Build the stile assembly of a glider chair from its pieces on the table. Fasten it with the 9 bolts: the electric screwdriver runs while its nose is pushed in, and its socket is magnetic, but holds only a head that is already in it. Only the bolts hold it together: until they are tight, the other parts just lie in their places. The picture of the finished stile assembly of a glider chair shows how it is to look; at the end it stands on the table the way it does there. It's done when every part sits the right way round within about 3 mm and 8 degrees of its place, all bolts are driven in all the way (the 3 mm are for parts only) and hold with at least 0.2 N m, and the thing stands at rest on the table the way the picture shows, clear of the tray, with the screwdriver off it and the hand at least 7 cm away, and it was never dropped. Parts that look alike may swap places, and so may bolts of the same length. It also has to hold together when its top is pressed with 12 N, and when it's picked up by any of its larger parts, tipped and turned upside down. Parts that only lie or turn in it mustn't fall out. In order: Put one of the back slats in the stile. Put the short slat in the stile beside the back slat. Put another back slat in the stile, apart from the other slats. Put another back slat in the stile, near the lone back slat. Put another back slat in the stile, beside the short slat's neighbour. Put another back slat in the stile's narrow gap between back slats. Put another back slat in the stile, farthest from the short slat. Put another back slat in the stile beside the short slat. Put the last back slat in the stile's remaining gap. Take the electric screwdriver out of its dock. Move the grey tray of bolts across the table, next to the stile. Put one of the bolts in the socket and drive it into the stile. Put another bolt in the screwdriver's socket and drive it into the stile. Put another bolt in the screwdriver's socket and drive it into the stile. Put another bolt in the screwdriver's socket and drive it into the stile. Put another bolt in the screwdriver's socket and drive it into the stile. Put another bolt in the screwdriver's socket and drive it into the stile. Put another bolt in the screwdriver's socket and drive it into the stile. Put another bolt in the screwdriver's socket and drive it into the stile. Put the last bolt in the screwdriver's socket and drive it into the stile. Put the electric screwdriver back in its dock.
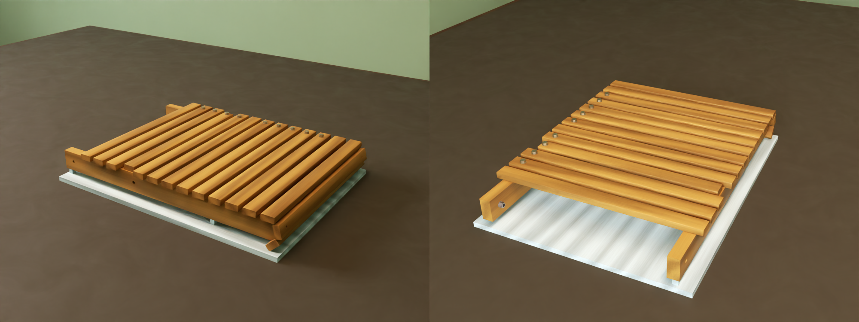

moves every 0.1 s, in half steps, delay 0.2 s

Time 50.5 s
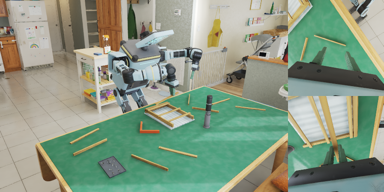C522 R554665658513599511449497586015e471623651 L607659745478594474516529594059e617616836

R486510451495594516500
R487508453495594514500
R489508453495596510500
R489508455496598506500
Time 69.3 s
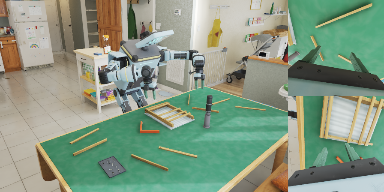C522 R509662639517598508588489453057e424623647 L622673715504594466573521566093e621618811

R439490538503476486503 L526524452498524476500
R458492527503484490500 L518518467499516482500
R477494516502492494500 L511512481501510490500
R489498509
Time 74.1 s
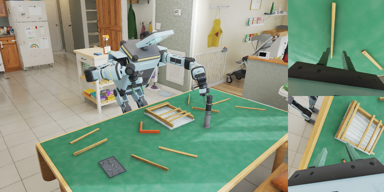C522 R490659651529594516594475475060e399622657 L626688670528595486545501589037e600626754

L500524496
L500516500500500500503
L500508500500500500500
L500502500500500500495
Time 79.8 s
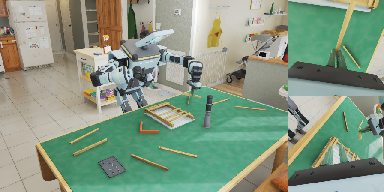C522 R521650670561564547577437486017e413631651 L593672683486598513442481580006e600621753

R552486536508492477500 L410456548543428519500e511490511
R548492532507494480500 L410454546549430516500e509476509
R544496529505496484497 L411452544553430514500
R540508529503498492505 L411458544557434512500
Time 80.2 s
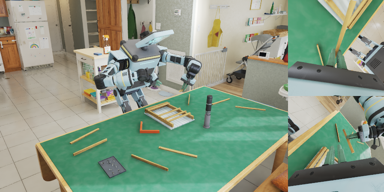C522 R533647678568548555565425486011e421635650 L574663693462589525416455530006e602619755

R538508529500500496500 L415452540557440510500
R536516529500500498500 L419456538558446508500
R532518526 L431460533552456506500
R530520524 L450470524538468505500e505494508
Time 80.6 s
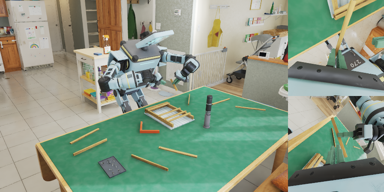C522 R542648684570543557561422485006e428639649 L555654702441572536419449470006e604619757

R526518522 L469482514524480504500
R521516518 L487494507512492503500
R515512513
R512504507
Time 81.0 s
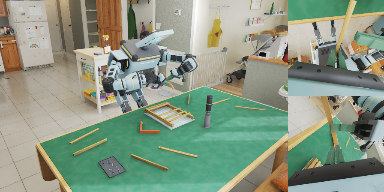C522 R548652689570543557560422485006e434641649 L546648706431561539430458443006e604619759

R508502505
hold
hold
hold
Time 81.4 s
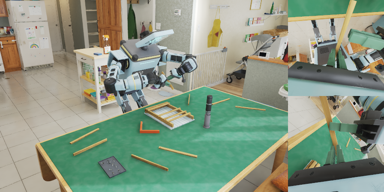C522 R550653691570543557560422485006e436641649 L546648706431560540430458442006e604619759

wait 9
R500502500
R502504498
R504504498
R506502500
hold
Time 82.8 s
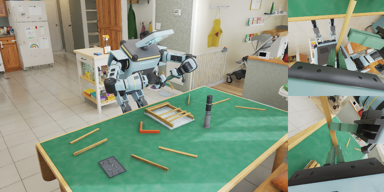C522 R550654690570543557560422485006e436641649 L546648706431561540430458442006e604619759

R504502502
R504502502
R504502502
R504502502
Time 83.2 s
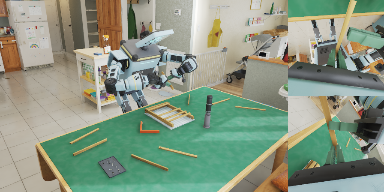C522 R551654691570543557560422485006e437642649 L546648706431561540430458442006e604619759

hold
R502500502
R502500502
R502500502
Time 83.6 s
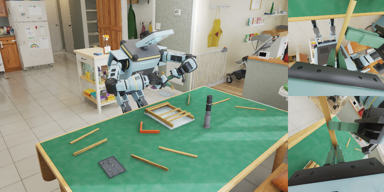C522 R552655691570543557560422485006e438642649 L546648706431561540430458442006e604619759

R502502502
R502502502
R502502502
R502502500
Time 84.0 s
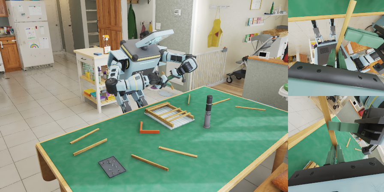C522 R552655692570543557560422485006e438642649 L546648706431561540430458442006e604619759

R502502502
R504502502
R500500500 L500500500
hold
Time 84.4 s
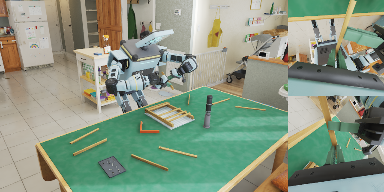C522 R553655692570543557560422485006e438642649 L546648706431561540430458442006e604619759

hold
hold
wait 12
R498500498500500500519
hold
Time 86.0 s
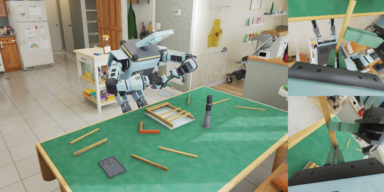C522 R553655692570543557560422485006e438642649 L546648706431561540430458442006e604619759

hold
hold
R502500502
hold
R504500502
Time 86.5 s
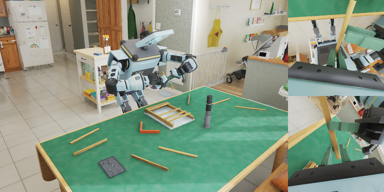C522 R552655692570543557560422485025e438642649 L546648706431561540430458442006e604619759

R504502502
R502502502
hold
hold
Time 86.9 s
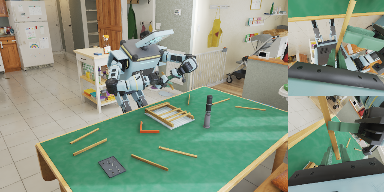C522 R553655692570543557560422485025e439642649 L546648706431561540430458442006e604619759

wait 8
R500500500500500500475
hold
hold
hold
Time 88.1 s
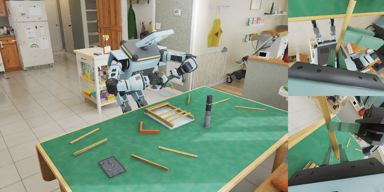C522 R553655692570543557561422485015e439642649 L546648706431561540430458442006e604619759

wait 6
L500500500500500500529
hold
hold
hold
hold
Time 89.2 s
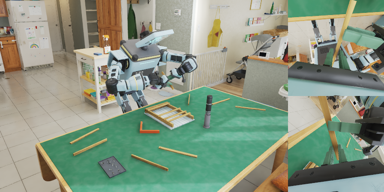C522 R553655692570543557560422485015e439642649 L546648706431561540430458442025e604619759

L504496500
L508488499
R498500500 L518476495
R496498498 L529466494500500498505
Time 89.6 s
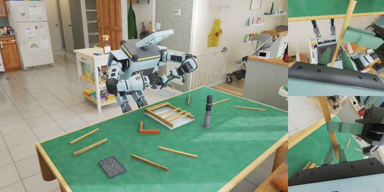C522 R553655692570543557560422485015e439642649 L546648706431561540430458442035e604619759

R491496487502502504500 L540468501496498496500
R484496475501504508500 L549476510492496493500
R481502455499508520500 L560492524487494487500
R481508436500512534500 L567510541481490483504
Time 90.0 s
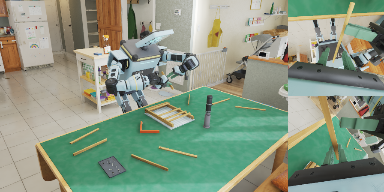C522 R552655691570543557561422484015e438642649 L552642706432562539430459442040e605615760

R484518419499520548500 L570524551477488480500
R489528407496526560500 L572530557476488478503
R491532401493532562500 L574530558476488476500
R491534399491536562500 L576530558476488476504e530494610
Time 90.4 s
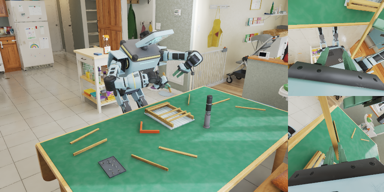C522 R548657675561563549578443476015e439631647 L568644715439576523429460443047e616613781

R489534399488540561500 L574530558476488476500
R489532399484542559500 L572532557478488476504
R488532395480544555500 L572532557476488476500
R488532395476546550500 L574528556476488476503
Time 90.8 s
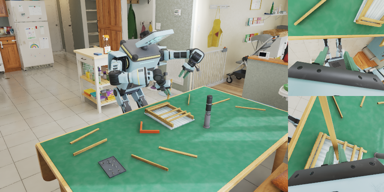C522 R546664656540586533587475459015e447623646 L582650727451587505427462443051e621612799

R487532401475546546500 L570526551478488476500
R488530411473542542500 L565526547480490478500
R491534429476534532500 L551520540483492483500
R496540450482524523500 L536514533487494489500
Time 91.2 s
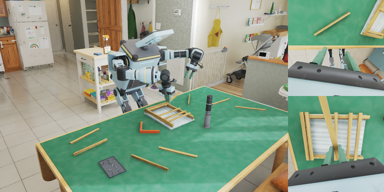C522 R543671632508599507571499430015e466616650 L599657740469594484425466443058e619616828

R498546472489514513500 L519506517492496493500
R499546488 L508502507498498496504
R500536496
R502524500 L500500500500500500497
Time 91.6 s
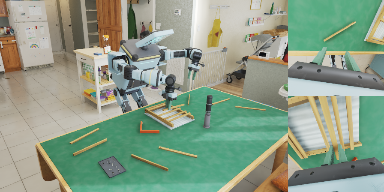C522 R542679622493600495559500419015e474619653 L606659746478594475425467443059e617617836

R502510500 L500500500
hold
R500502500
hold
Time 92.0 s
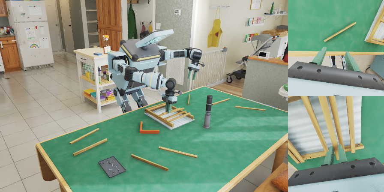C522 R542684622493600495559500419015e474620653 L606659746478594475425467443059e617617836

hold
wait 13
R500502500
R500508500
R502512500
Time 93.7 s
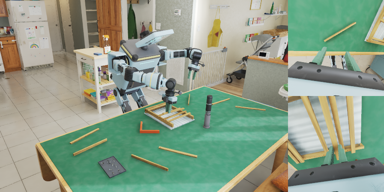C522 R542684622494600495559500420015e474620653 L606659746478594475425467443059e617617836

R504516498
R504514498
R502508498
R500502500
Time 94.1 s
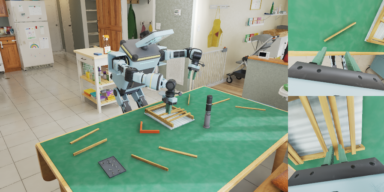C522 R542687622493600495559500420015e475622653 L606659746478594475425467443059e617617836

R498502504
R496502504
R496500504
R496500504
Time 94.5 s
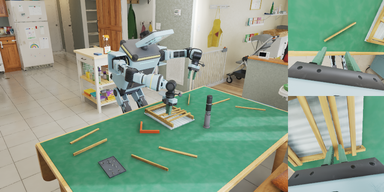C522 R542687622494600495559500420015e475622653 L606659746478594475425467443059e617617836

R496502504
hold
R500502498
R500502496
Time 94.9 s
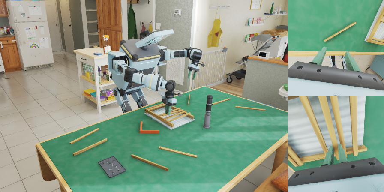C522 R541688623494600495559500420015e473622652 L606659746478594475425467443059e617617836

R502502496
R502502496
R502502496
R500502498
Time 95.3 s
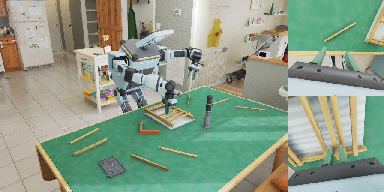C522 R542688622494600495559500420015e474623653 L606659746478594475425467443059e617617836

R498504502
R496504502
R496504504500500502500
R496502504
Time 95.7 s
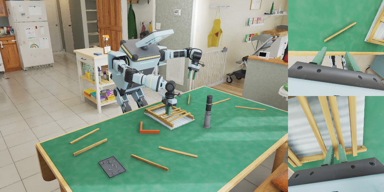C522 R542688622494600495559500419015e474623653 L606659746478594475425467443059e617617836

R498502504
hold
R500502498
R502502496
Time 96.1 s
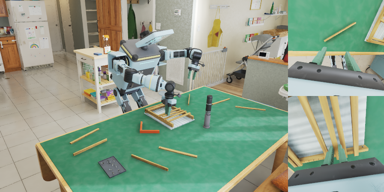C522 R541689623493600495559500419015e473623652 L606659746478594475425467443059e617617836

R502502496
R502502496
R502502496
R500502498
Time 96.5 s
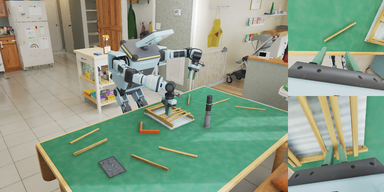C522 R541689622493600495559500420015e474623653 L606659746478594475425467443059e617617836

R498502500
hold
R496502500
hold
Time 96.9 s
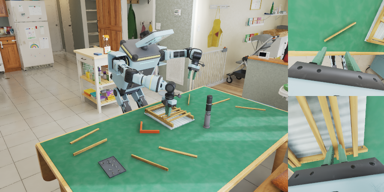C522 R541690622493600495559500420015e474623653 L606659746478594475425467443059e617617836

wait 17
R500502500
hold
R500502500500500500514
R500500500500500500505
R500500500
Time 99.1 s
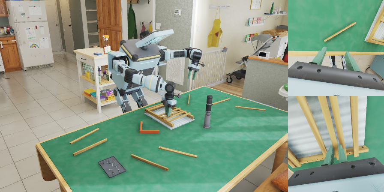C522 R541690622493600495559500419015e474624653 L606659746478594475425467443059e617617836

hold
hold
hold
hold
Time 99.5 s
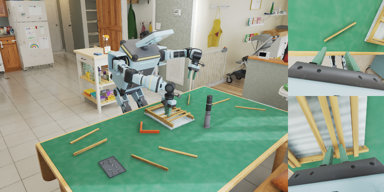C522 R541690622493600495559500419020e474624653 L606659746478594475425467443059e617617836

R500496500
R500492500500500500503
R500482500
R500472500500500500511
R498454498
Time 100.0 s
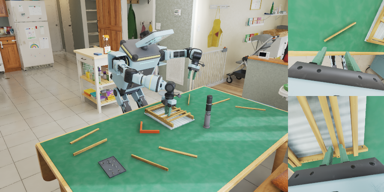C522 R541688622493600495559500419023e473623653 L606659746478594475425467443059e617617836

R498438498500500500509
R500430500
R502434502500500500504
R502448500
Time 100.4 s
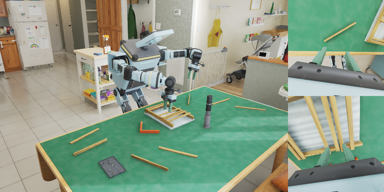C522 R541676622494600495559500419040e472617652 L606659746478594475425467443059e617617836

R500466500
R500484500
hold
R500500500
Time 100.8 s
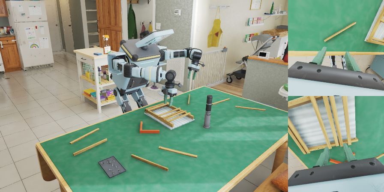C522 R541668622494600495559500419044e472613652 L606659746478594475425467443059e617617836

hold
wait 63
L500502498500498500503
L498506494504496502500
L499512486510492507507
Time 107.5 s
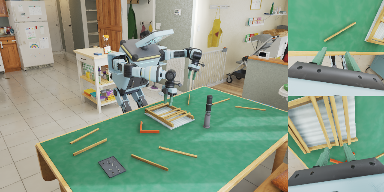C522 R541668622493600495559500419044e473613652 L606659746478594475425467442062e617617836

R500500500 L500524472515482511500
L501534458523474514510e517500433
Re500492500 L500542444531468516500
L503546434535462517511
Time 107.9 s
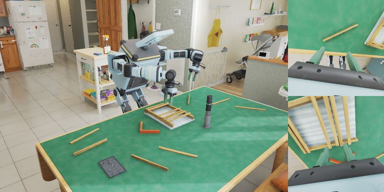C522 R541668622493600495559500419044e472613652 L606664740473595482435469430079e620617827

L503550432539460517500
L503552438539462515507
L500544444535466511500
L498536452529472508500
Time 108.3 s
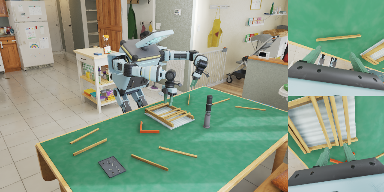C522 R541668622493600495559500419044e472612652 L606674728465594498459482411097e621618809

L498524466520480505500
L499516480512488503500
L501508492506494500500
L500502498502498498505
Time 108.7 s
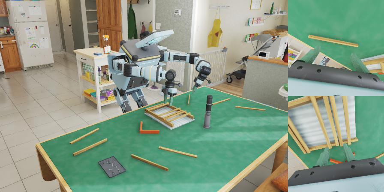C522 R541668622493600495559500419044e472612652 L606681718458590509478500403098e619622789

hold
L500500500500500500497
hold
hold
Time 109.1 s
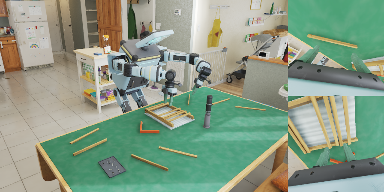C522 R541668622494600495559500419044e472612652 L606681718459591510479501402103e619622788

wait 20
L500500500498504500496
L500502502494512498500
L498504504488524495490
L494508506480542493500
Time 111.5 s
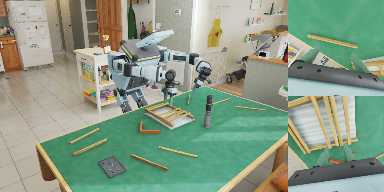C522 R541668622494600495559500419044e472612652 L606681718458590510477500403096e619622788

L491510507475558488487
L489514507471572486500
L489514507469582484486
L487514509471586482500
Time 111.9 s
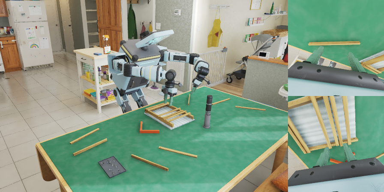C522 R541668622494600495559500419044e472612652 L605683719467594509450490414073e619622791

L487514509477586480486e503494514
L487514509481586481500
L487516507485582481492
L489524507489570483500
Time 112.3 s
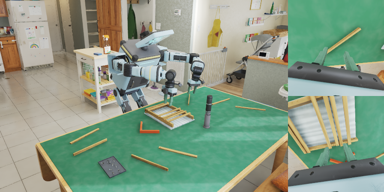C522 R541668622494600495559500419044e472612652 L602686721487599504405488471045e620622795

L492530505493552487500
L494534502497532492500
L496532500498516496500
L500524500
